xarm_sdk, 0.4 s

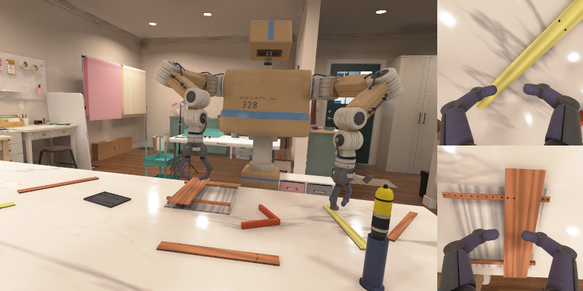R 405 -218 90, 0 0 -100, 5 -100 0, 35, tips 0 -26 130, 0 26 130. L 397 299 43, -1 0 -100, 84 -54 -1, 41, tips 0 29 130, 0 -29 130. Base. Camera 1321 96 378, -96 -24 -16, -24 97 4
right.set_servo_cartesian([405.3, -218.2, 90.2, 179.9, -0.1, 2.6])
right.set_gripper_position(237)
right.move_thumb(0.0, -26.1, 130.4)
right.move_index(0.0, 25.7, 130.3)
left.set_servo_cartesian([396.9, 299.4, 43.1, -179.6, 0.5, 57.1])
left.set_gripper_position(279)
left.move_thumb(0.0, 29.2, 129.9)
left.move_index(0.0, -28.9, 130.5)
base.move(0.0, 0.0, 0.0)

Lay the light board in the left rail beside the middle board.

right.set_servo_cartesian([404.9, -218.3, 89.7, 179.9, -0.1, 2.6])
right.set_gripper_position(236)
right.move_thumb(0.0, -26.0, 130.3)
right.move_index(0.0, 26.5, 130.2)
left.set_servo_cartesian([424.8, 306.1, 18.1, -179.8, 0.1, 17.5])
left.set_gripper_position(281)
left.move_thumb(0.0, 28.6, 129.8)
left.move_index(0.0, -28.4, 130.4)
base.move(0.2, 0.2, 0.0)
